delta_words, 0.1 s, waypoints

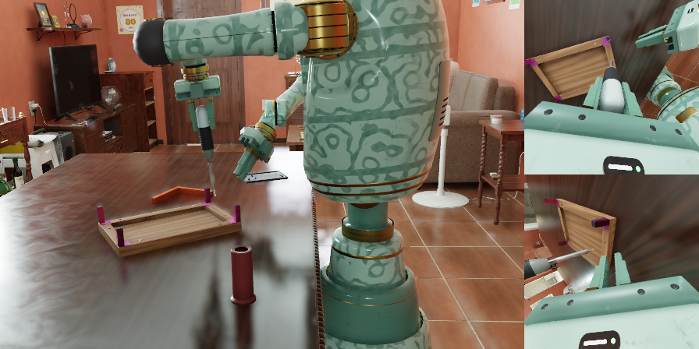R -71 381 1460, -51 73 -46, 42 67 61, 13. L -156 227 1372, 10 99 5, 99 -10 3, 32. Base. Camera 483, -1 26 97, 100 3 0

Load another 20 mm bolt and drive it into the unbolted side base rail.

R right 7 up 2 away 20 tipnear 6 cw 10 tipright 10 close 1 L right 11 down 4 away 11 tipnear 1 cw 4 tipleft 4 close 10 B500500500
